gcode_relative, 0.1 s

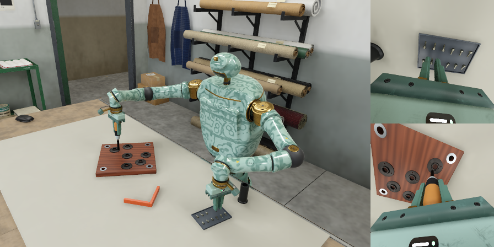R 586 -370 147, 1 0 -100, 1 -100 0, 31. L 492 333 34, 0 0 -100, 97 -25 0, 12. Base. Camera 1249 939 863, -61 -68 -42, -75 66 4

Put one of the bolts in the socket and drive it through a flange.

T1 G91 G1 X0.2 Y0.4 Z-0.4 A0.0 B0.0 C0.0 S0.3
